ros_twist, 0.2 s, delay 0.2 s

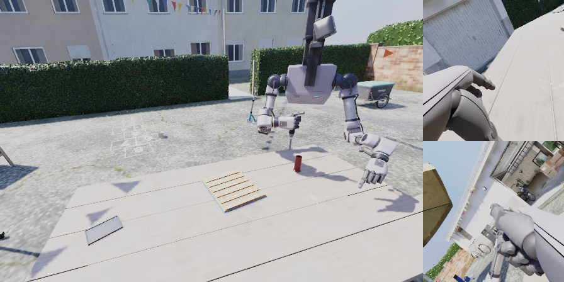R 374 -26 379, -62 78 7, 78 61 10, 0, tips 55 100 78, 21 34 63, 5 32 59, -11 29 52, -26 34 64. L 579 275 121, 22 -20 -95, -91 30 -28, 71, tips 15 12 123, 26 -105 125, 5 -44 74, -11 -40 66, -27 -37 59. Base. Camera 1562 -102 734, -84 -36 -41, -37 93 -5

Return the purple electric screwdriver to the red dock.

right_twist: {linear: {x: 0.000, y: 0.000, z: 0.000}, angular: {x: 0.00, y: 0.00, z: 0.00}}
right_gripper: {position: 0.000}
right_thumb: {thumb_x: 0.000, thumb_y: 0.000, thumb_z: 0.000}
right_index: {index_x: 0.000, index_y: 0.000, index_z: 0.000}
right_middle: {middle_x: 0.000, middle_y: 0.000, middle_z: 0.000}
right_ring: {ring_x: 0.000, ring_y: 0.000, ring_z: 0.000}
right_little: {little_x: 0.000, little_y: 0.000, little_z: 0.000}
left_twist: {linear: {x: 0.000, y: 0.000, z: 0.000}, angular: {x: 0.00, y: 0.00, z: 0.00}}
left_gripper: {position: 0.071}
left_thumb: {thumb_x: 0.000, thumb_y: 0.000, thumb_z: 0.000}
left_index: {index_x: 0.000, index_y: 0.000, index_z: 0.000}
left_middle: {middle_x: 0.000, middle_y: 0.000, middle_z: 0.000}
left_ring: {ring_x: 0.000, ring_y: 0.000, ring_z: 0.000}
left_little: {little_x: 0.000, little_y: 0.000, little_z: 0.000}
cmd_vel: {linear: {x: -0.142, y: 0.047}, angular: {z: 0.16}}
